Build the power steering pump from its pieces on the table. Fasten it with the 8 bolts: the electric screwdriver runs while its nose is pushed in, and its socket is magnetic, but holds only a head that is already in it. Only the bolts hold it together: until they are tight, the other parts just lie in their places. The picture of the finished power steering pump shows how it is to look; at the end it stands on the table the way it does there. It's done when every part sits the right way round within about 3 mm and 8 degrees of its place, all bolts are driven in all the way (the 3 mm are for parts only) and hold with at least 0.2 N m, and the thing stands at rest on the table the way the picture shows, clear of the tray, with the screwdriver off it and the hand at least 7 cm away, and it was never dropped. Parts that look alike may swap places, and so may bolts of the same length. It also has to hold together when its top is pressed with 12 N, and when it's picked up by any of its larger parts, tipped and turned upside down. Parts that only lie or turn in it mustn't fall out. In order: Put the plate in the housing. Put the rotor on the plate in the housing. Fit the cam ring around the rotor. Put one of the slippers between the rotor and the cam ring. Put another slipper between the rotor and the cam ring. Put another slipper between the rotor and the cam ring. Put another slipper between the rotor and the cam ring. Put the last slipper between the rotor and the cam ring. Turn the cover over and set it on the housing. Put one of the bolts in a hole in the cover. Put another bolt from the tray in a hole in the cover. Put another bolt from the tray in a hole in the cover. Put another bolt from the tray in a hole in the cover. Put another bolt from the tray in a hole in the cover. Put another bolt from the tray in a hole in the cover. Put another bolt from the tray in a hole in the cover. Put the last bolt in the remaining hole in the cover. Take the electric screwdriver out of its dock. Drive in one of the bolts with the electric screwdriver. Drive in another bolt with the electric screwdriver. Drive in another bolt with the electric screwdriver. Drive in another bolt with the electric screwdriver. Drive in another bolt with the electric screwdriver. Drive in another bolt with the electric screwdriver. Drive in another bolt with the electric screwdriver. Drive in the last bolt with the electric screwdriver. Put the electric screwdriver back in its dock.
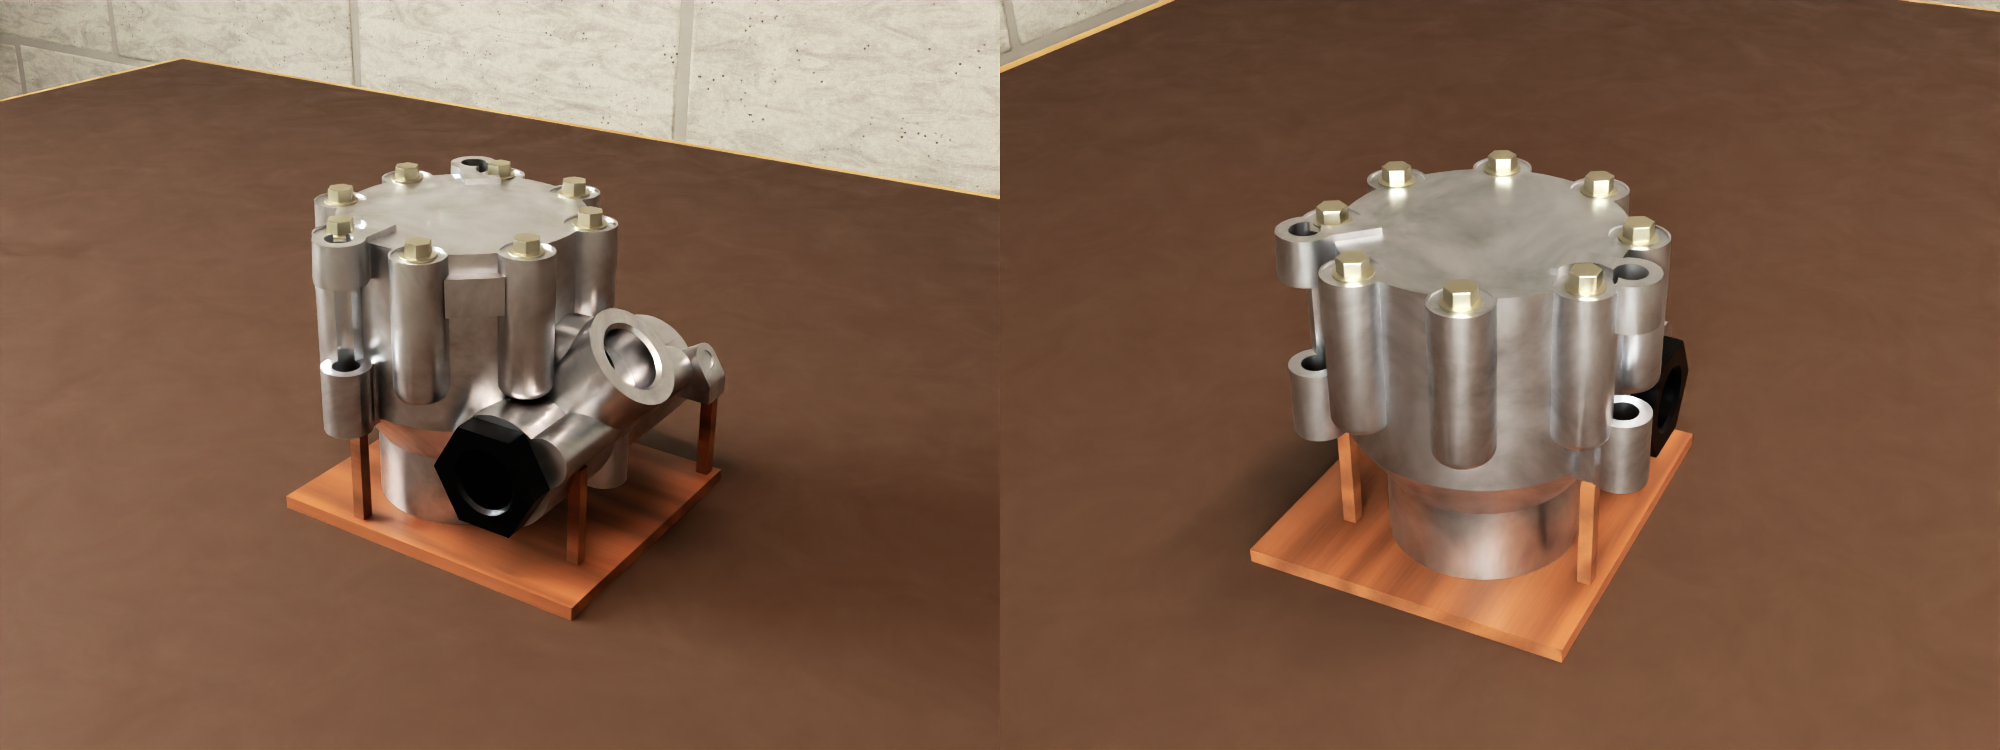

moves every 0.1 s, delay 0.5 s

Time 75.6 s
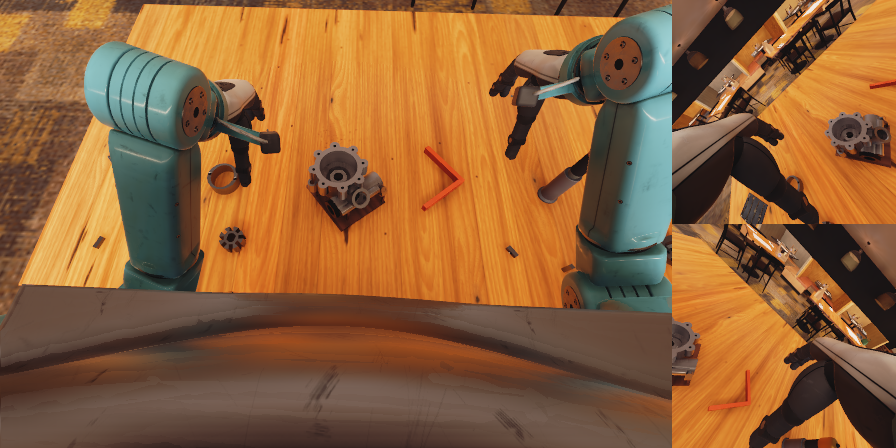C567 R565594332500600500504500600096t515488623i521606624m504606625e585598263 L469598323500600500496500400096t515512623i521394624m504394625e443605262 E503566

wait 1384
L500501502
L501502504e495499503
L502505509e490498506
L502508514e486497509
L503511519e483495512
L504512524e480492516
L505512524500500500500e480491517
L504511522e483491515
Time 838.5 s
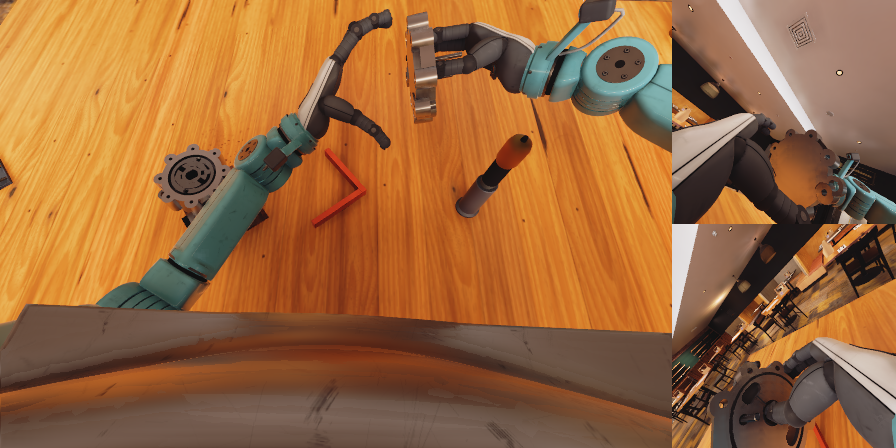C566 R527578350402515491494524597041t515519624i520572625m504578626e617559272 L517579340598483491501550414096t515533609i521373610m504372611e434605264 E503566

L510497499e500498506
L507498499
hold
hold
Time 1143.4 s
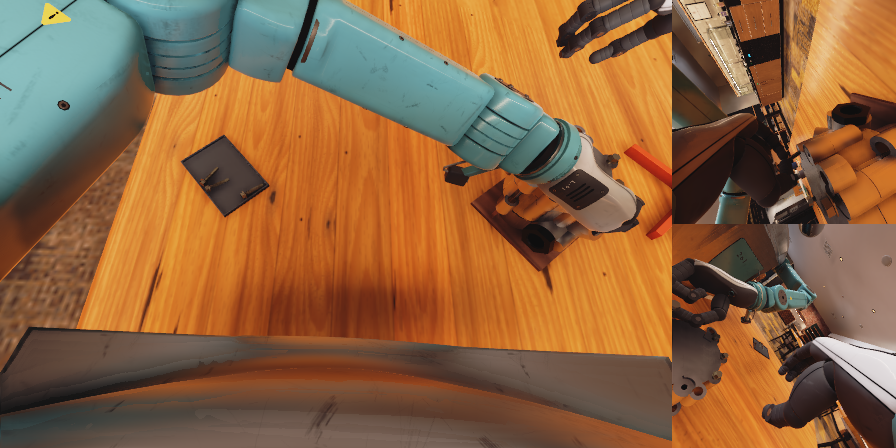C567 R580567341461590516409463483048t515516624i521578625m504579625e613557277 L585583300577547542452500588000t518461606i519445608m507455565e472529305 E503566

L498501499503500494500
L499501500502500496500
hold
hold
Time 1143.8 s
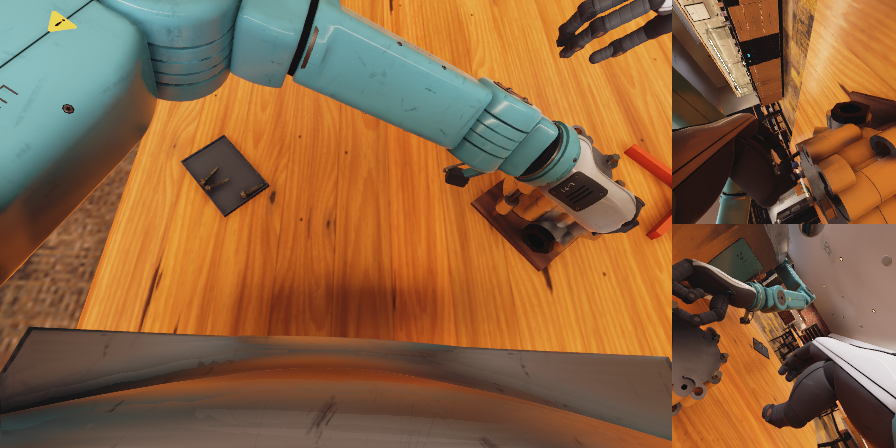C567 R580567341461590516409463483048t515516624i521578625m504579625e613557277 L585583300579545543452500588000t518461606i519445608m507455565e471531305 E503566

hold
hold
hold
hold
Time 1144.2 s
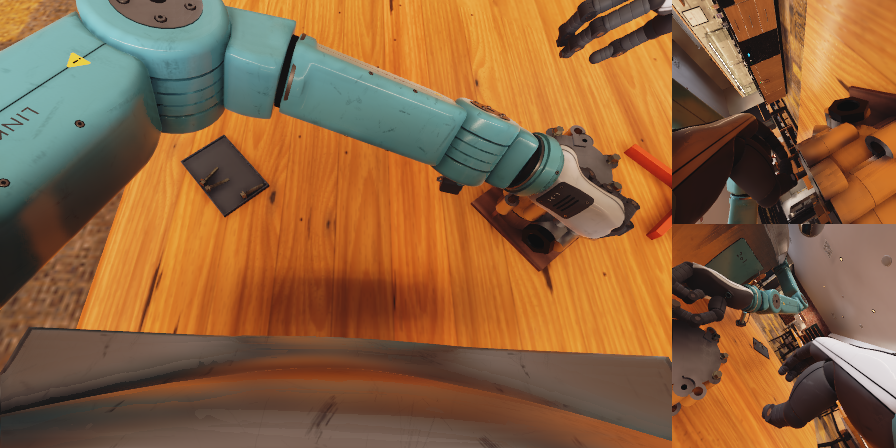C567 R580567341461590516409463483048t515516624i521578625m504579625e613557277 L585583299582537544452500588000t518461606i519445608m507455565e467541306 E503566

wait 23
Lt501497499
hold
hold
hold
hold
hold
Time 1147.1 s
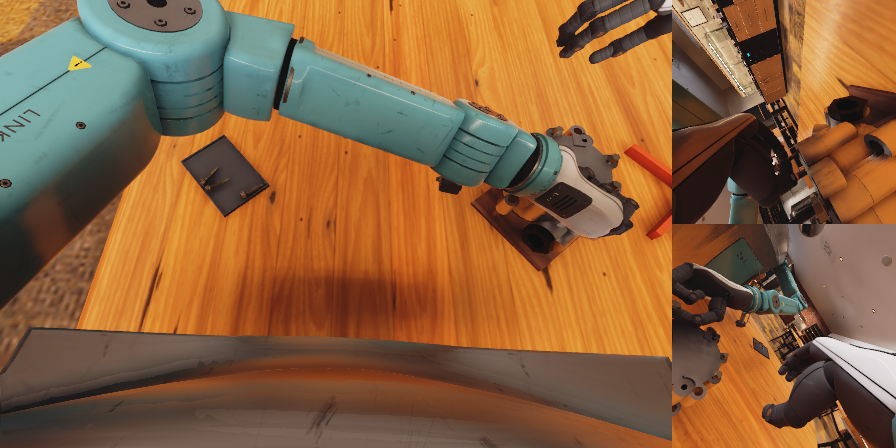C567 R580567341461590516409463483048t515516624i521578625m504579625e613557277 L585583300582536545452500588000t518461606i519445608m507455565e467541306 E503566

hold
hold
hold
hold
hold
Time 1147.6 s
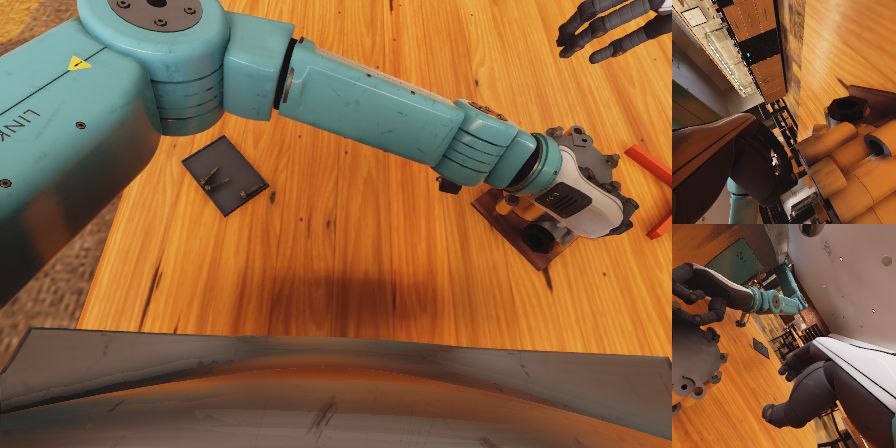C567 R580567341461590516409463483048t515516624i521578625m504579625e613557277 L585583300582536545452500588000t519461606i519445608m507455565e467541306 E503566

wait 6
Lt500496497i500505497
L500501499t501491495i501509495m500500501
L500503499t502486491i503513491m499500500
L499504499m500500499
L499505499t502485491m500500498
L499504499
L499503499t501490494i502510494
Lt500497498i500503498m500500501
Lt500501500i500499500
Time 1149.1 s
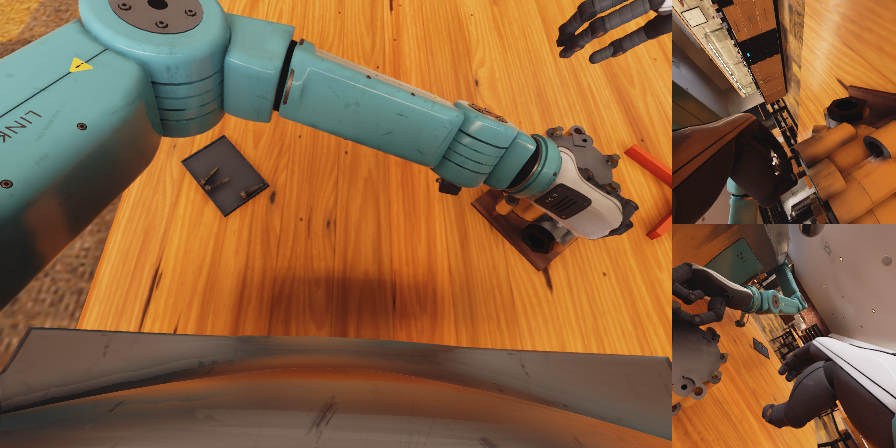C567 R580567341461590516409463483048t515516624i521578625m504579625e613557277 L585584299582536545452500588000t519461606i519445608m507456566e467542306 E503566

Lt500502500
Lt500503500i500498500
Lt500503500i499497500
Lt500507500i499493500m500501503
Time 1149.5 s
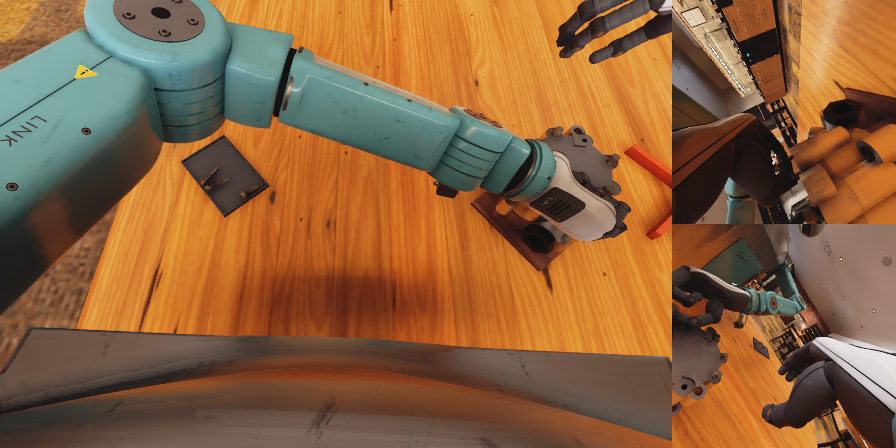C567 R580567341461590516409463483048t515516624i521578625m504579625e613557277 L584585299582536545452500588000t519460606i519445608m507456564e466543306 E503566

Lm500501506
Lt499505500m500500506
Li500498500m500500506
hold
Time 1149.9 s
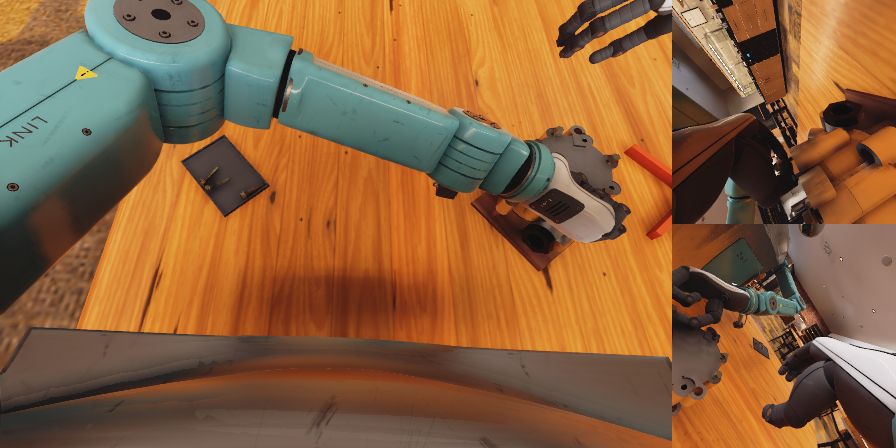C567 R580567341461590516409463483048t515516624i521578625m504579625e613557277 L584586299582536544452500588000t518462606i519444608m507455565e466543306 E503566

hold
hold
hold
hold
